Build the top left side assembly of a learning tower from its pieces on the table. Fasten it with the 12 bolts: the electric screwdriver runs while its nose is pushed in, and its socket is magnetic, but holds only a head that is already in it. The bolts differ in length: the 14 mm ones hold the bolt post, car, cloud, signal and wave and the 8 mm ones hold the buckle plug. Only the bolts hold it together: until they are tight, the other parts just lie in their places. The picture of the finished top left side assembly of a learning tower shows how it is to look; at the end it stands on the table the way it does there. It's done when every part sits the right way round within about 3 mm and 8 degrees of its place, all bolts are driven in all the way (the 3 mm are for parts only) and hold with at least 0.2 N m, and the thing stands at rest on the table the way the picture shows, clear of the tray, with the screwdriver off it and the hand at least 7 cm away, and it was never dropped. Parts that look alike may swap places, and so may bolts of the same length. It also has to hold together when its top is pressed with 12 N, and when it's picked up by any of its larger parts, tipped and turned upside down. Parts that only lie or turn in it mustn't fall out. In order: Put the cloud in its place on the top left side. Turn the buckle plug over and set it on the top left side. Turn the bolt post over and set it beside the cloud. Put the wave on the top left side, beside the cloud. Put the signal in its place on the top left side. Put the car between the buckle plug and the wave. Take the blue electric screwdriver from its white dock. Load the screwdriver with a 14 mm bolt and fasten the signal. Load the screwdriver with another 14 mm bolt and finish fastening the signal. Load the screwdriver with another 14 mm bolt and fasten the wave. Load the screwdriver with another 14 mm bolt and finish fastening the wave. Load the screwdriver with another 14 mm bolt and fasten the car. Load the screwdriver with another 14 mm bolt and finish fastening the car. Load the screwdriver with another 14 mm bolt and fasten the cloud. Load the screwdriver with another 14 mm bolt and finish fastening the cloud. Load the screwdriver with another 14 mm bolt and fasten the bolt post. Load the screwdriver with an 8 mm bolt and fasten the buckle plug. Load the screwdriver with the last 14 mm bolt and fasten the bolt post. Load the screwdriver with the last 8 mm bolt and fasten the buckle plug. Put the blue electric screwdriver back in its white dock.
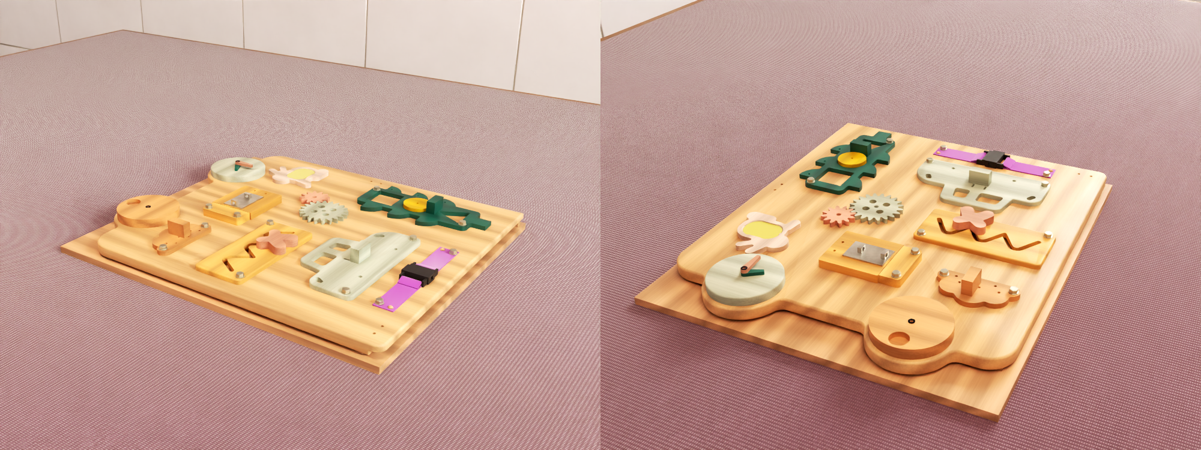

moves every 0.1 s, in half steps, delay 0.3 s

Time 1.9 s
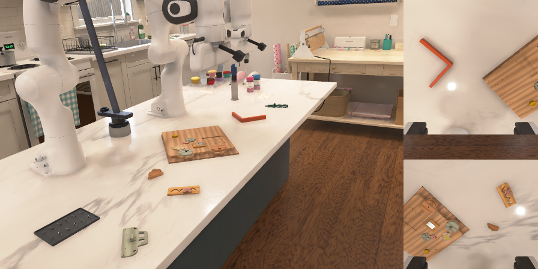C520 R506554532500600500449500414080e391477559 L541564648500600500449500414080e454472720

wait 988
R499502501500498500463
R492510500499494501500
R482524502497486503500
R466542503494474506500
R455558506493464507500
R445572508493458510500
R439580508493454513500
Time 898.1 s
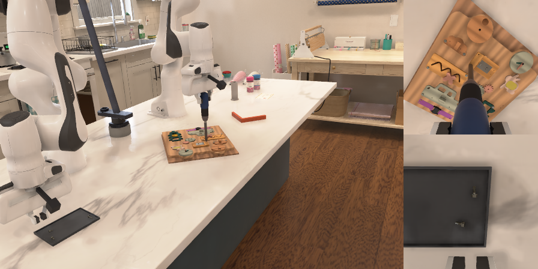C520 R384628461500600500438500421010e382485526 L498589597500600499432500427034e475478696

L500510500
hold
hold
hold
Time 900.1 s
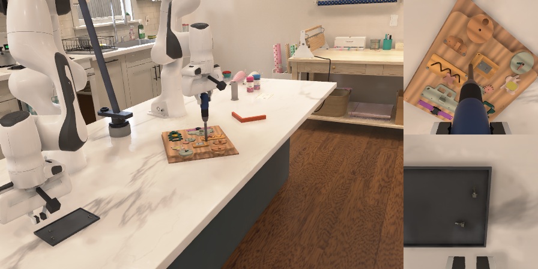C520 R384628461500600500438500421010e382485526 L498590596500600499432500427034e475478696

hold
hold
hold
hold
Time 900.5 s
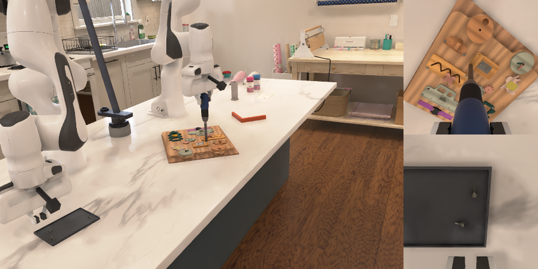C520 R384628461500600500438500421010e382485526 L498590596500600499432500427034e475478696

hold
hold
hold
L500508500
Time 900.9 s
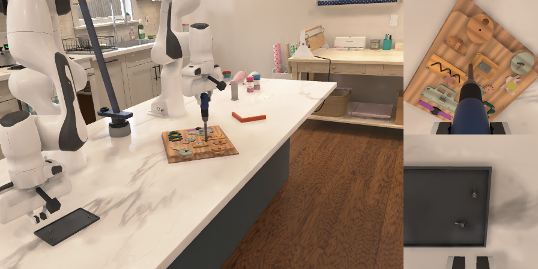C520 R384628461500600500438500421010e382485526 L498590596500600499432500427034e475478696

hold
L500508503
hold
hold
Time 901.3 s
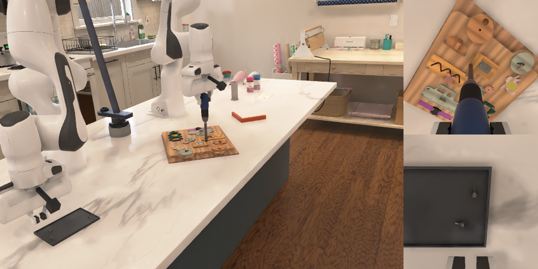C520 R384628461500600500438500421010e382485526 L498590596500600499432500427034e475478696

hold
L500506500
L500502500
L499496501
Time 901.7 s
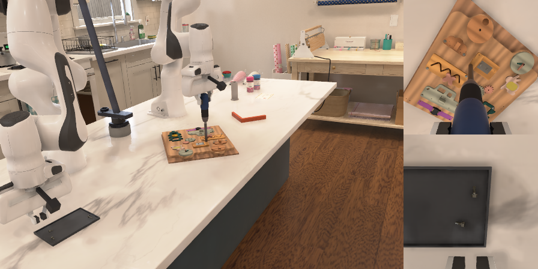C520 R384628461500600500438500421010e382485526 L498590597500600499432500427034e475478696

L500492503
L499484501
L500470500
L501460499
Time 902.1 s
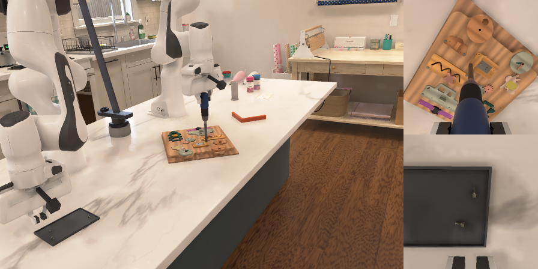C520 R384628461500600500438500421010e382485526 L498589597501600499432500427034e475478696

L501460499
L500464500
L499474501
L500486500
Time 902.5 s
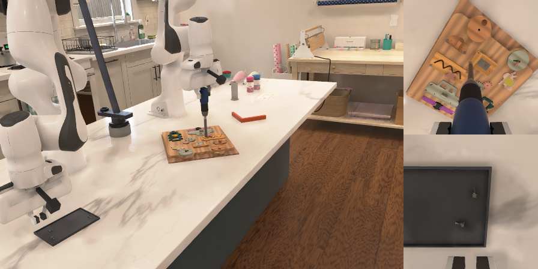C520 R384628461500600500438500421010e382485526 L498583597501600499432500427034e470477698

L500494500
hold
hold
hold
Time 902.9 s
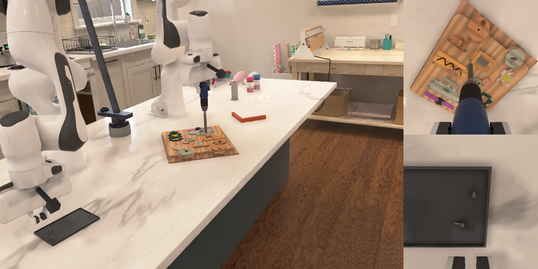C520 R384628461500600500438500421010e382485526 L498579597501600499432500427034e466475700

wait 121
R500498500500504500500
R500498500500512500500
R503498500500524500500
R506498500500534500500
R507498501500542500500
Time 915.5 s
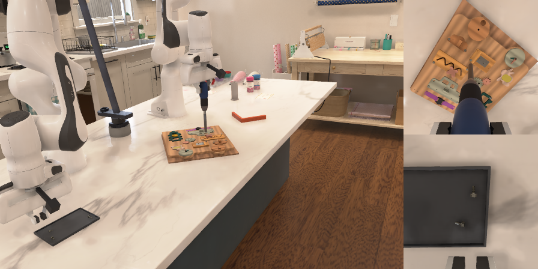C520 R384627461500600500437500423010e382485526 L498579597501600499432500427034e466475700

R507496501500548500500
R510496501500552500500
R510496501500554500500
R509498503500554500500
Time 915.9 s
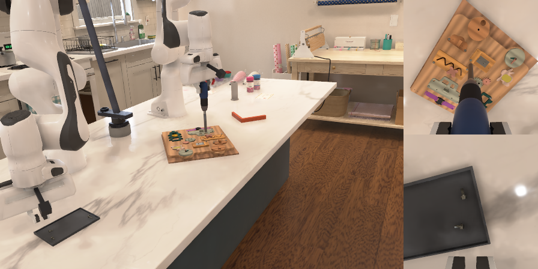C520 R385627461500600500418500443010e383485527 L498579597501600499432500427034e466475700

R509498503500552500500
R507496501500552500500
R510496501500552500500
R508496500500552500500
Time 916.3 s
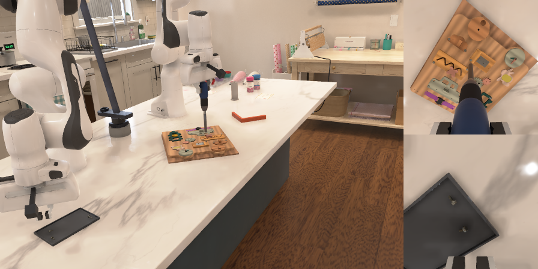C520 R387626461500600500402500480010e386485529 L498579597501600499432500427034e466475700

R508498500500552500500
R507498501500552500500
R509498503501552501500
R509498503501548501500
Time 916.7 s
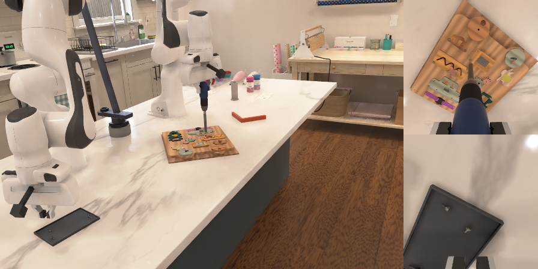C520 R389625461500600499402500520010e389485530 L498579597501600499432500427034e466475700

R507502501500544500500e518504507
R504506501500534500500
R504510501500522500500
R503510500500512500500
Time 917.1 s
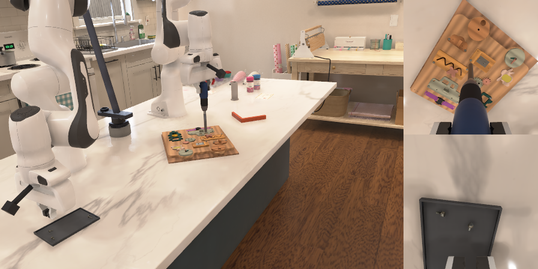C520 R391625462500600500417500556010e392485532 L498579597501600499432500427034e466475700

R501508499
R499504499
R500502500500500500500
hold
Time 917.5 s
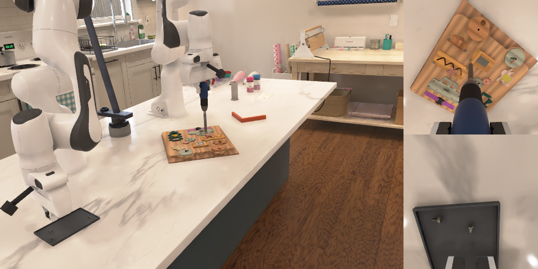C520 R391627462500600500426500568010e395486532 L498579597501600499432500427034e466475700

hold
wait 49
R500504500
R500510500
R499520501
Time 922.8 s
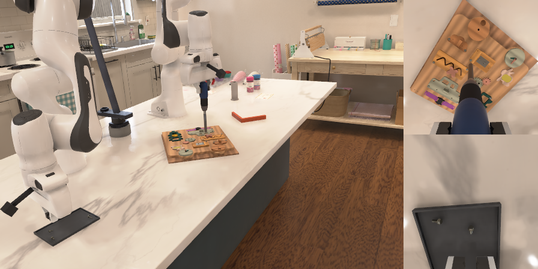C520 R391627462500600500426500568010e395487531 L498579597501600499432500427034e466475700

R499528501
R500530500500498500500
R500524500
R500514500
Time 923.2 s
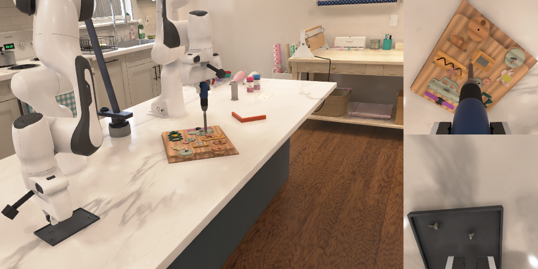C520 R391630462500600500426500568010e396488529 L498579597501600499432500427034e466475700

R501510501
R500506500
R500504500
hold
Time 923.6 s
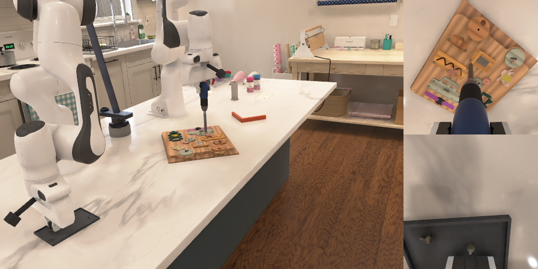C520 R391635462500600500426500567010e398492526 L498579597501600499432500427034e466475700

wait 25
R500500500500500500490
hold
hold
hold
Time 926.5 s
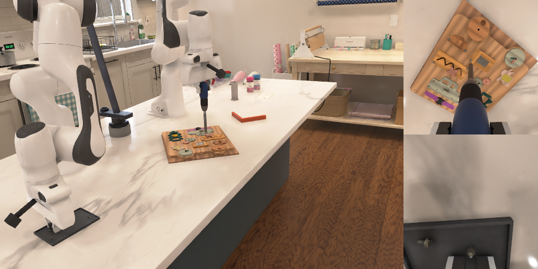C520 R391636462500600500426500567010e398492525 L498579597501600499432500427034e466475700

hold
R500498500
R500492500
R500482500
R500472500
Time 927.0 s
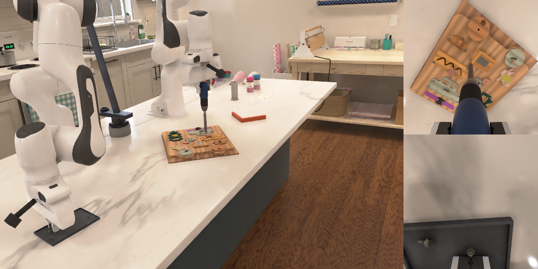C520 R391636462500600500426500567002e398492525 L498579597501600499432500427034e466475700

R500468500
R500470500
R500478500
R500486500
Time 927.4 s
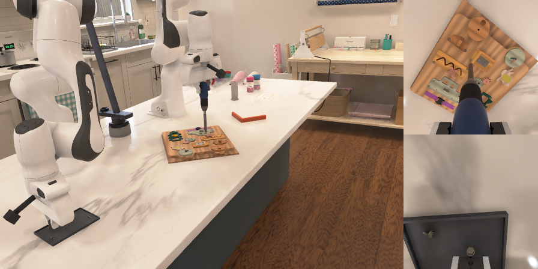C520 R391632462500600500426500567002e397490528 L498579597501600499432500427034e466475700

hold
hold
hold
hold
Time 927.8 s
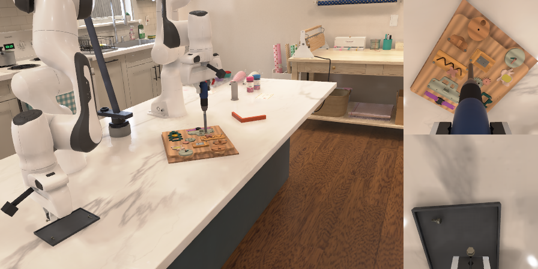C520 R391627462500600500426500567002e395487531 L498579597501600499432500427034e466475700

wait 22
R501498501501498499500 L500496497
R507496507503492497500 L497492486
R516494512503484494500 L491484472500504500500
R526492522506474491500 L481472454500508500500
R532490531510464487500 L474464435500510500500e544516478
